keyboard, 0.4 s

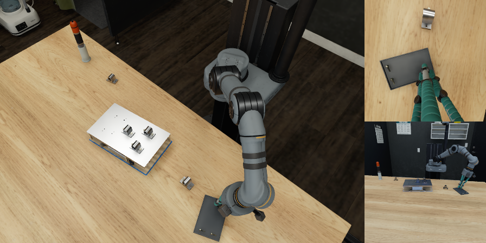R 143 1050 345, -21 96 19, -13 -23 96, 17. Base. Camera 1080, 0 83 56, 100 0 0

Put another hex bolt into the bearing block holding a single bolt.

> d7 r5 s1 i2 q1 j18
